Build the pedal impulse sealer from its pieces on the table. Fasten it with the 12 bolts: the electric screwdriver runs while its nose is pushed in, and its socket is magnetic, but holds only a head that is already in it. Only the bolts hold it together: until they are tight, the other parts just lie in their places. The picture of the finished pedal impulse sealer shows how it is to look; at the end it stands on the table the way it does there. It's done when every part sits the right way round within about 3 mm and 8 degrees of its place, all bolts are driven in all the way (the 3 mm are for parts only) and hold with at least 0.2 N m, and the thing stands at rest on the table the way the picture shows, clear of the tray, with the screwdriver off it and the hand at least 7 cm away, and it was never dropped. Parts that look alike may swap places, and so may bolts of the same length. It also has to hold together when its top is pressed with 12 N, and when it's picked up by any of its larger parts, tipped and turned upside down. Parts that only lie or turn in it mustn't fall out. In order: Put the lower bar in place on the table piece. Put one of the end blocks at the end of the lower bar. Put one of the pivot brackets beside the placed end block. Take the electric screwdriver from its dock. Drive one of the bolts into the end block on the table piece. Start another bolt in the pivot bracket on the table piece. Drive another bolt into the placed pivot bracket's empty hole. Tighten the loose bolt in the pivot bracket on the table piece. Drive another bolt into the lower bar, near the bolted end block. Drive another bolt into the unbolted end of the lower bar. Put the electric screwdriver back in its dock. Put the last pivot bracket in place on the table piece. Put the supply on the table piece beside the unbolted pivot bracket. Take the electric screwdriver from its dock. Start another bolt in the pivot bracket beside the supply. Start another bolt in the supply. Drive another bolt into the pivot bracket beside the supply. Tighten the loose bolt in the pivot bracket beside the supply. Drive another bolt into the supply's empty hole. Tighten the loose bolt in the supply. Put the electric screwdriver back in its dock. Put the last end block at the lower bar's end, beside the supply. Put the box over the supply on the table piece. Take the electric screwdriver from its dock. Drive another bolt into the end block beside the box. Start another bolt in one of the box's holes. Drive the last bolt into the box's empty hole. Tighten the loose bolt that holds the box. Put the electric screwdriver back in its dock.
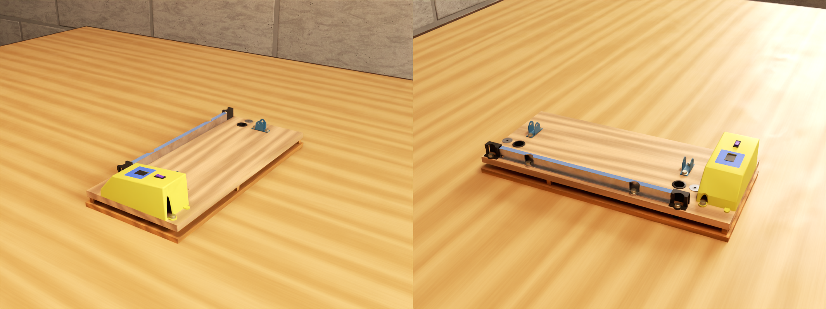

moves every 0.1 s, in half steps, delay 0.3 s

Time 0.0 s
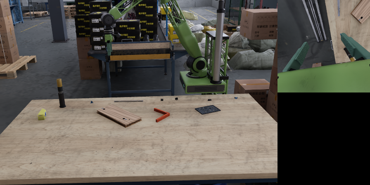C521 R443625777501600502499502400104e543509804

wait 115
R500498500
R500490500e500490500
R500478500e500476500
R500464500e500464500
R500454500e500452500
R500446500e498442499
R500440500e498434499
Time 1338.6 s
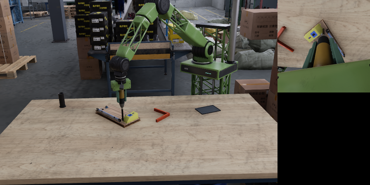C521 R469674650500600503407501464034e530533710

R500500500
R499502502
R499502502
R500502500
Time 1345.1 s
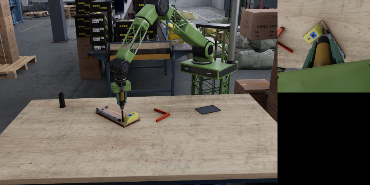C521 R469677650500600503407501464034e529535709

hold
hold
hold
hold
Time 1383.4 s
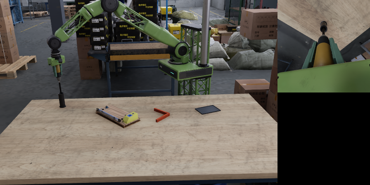C521 R353655730499600503436502423034e447533766

R500508500
R500508500
R501506498
R501502498
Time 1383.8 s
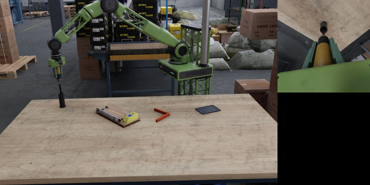C521 R353657730499600503436502423034e447534765

R500498500
hold
hold
hold
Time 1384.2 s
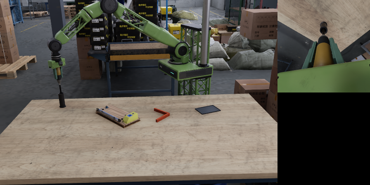C521 R353658730499600503436502423034e446534765

R500506500
R500518500
R500532500
R499540502
R499546502
R500548500
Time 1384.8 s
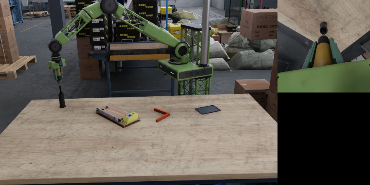C521 R353661730499600503436502423034e445536765

R500544500
R500540500
R503532499
R501520498
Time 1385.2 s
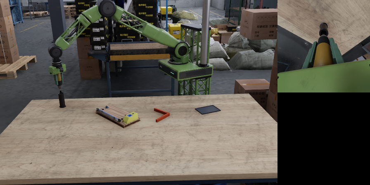C521 R353673730499600503436502423034e442542764

R501508498
R500502500
hold
hold
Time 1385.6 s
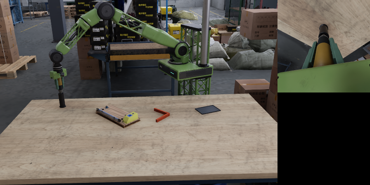C521 R353679729499600503436502423034e440545763

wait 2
R500500500
R500502500
R500504500
R500502500
R500502500
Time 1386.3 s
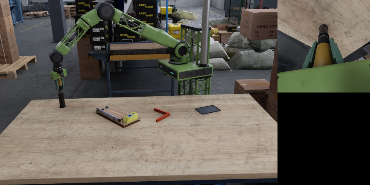C521 R353679729499600503436502423034e440545763

R500502500
R500502500
R500502500
R501502498
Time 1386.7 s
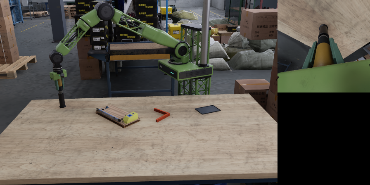C521 R353680730499600503436502423034e440546763

R501504498
hold
R500498500
R501496498
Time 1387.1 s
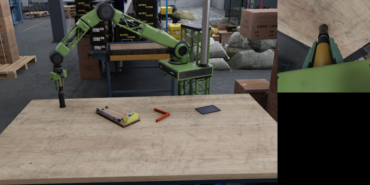C521 R353680730499600503436502423034e440546763

hold
hold
R501498498
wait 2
R501500498498498499514
hold
R501500498498500499509
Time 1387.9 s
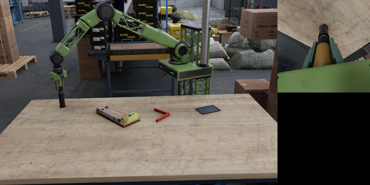C521 R353680730499600503436502423034e440546763

hold
hold
hold
R500496500
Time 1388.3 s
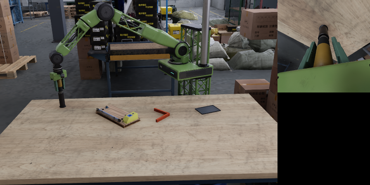C521 R353680729500600502436501423043e440546763

R500486500
R501474498
R500462500500500500505
R499450502
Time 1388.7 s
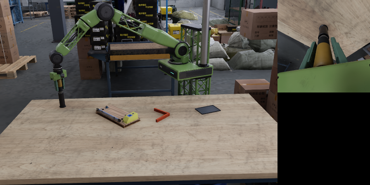C521 R353678729500600502436501423043e440545763

R501438503
R502434501500500500497
R498436499
R498448499
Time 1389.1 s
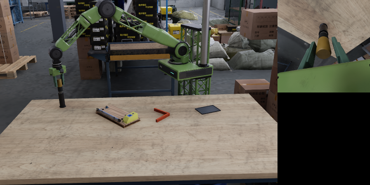C521 R353668730500600502436501423048e443539764

R498474499
hold
hold
hold
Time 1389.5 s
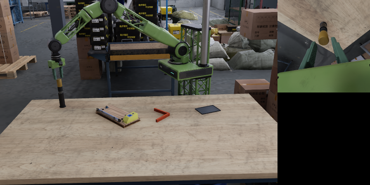C521 R353658729499600502436501423044e446534766

hold
hold
hold
hold
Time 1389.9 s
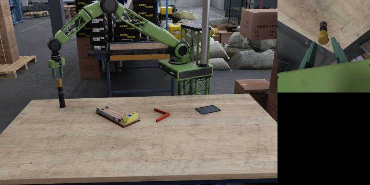C521 R353658729500600502436501423044e446534766

hold
hold
hold
hold
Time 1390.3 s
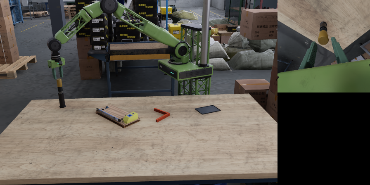C521 R353658729500600502436501423044e446534766

done
